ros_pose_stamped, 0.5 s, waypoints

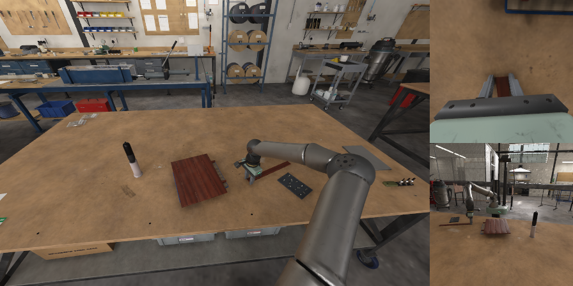R 585 -97 772, 0 0 -100, 93 38 0, 32. Base. Camera 19 142 1455, 80 -7 -60, -9 -100 0
pose: {position: {x: 0.5849, y: -0.0969, z: 0.7720}, orientation: {x: 0.559, y: 0.829, z: 0.000, w: 0.000}}
gripper: {position: 0.0321}
base: {forward: 0.0000, left: 0.0000, turn_left: 0.000}

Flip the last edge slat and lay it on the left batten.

pose: {position: {x: 0.5845, y: -0.0958, z: 0.7755}, orientation: {x: 0.559, y: 0.829, z: 0.000, w: 0.000}}
gripper: {position: 0.0274}
